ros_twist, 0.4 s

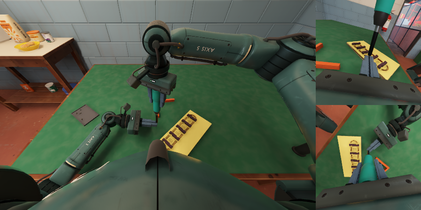R 385 3 230, 0 1 -100, 50 87 1, 35. L 384 15 76, 0 -99 -17, -100 0 1, 2. Base. Head 0 48. Camera 108 0 516, 67 0 -74, 0 -100 0

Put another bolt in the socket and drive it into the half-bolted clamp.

right_twist: {linear: {x: 0.000, y: 0.000, z: -0.003}, angular: {x: 0.00, y: 0.00, z: 0.00}}
right_gripper: {position: 0.001}
left_twist: {linear: {x: 0.000, y: -0.002, z: 0.000}, angular: {x: -0.11, y: -0.02, z: 0.00}}
left_gripper: {position: 0.003}
cmd_vel: {linear: {x: 0.000, y: 0.000}, angular: {z: 0.000}}
head: {pan: 0.00, tilt: 0.00}
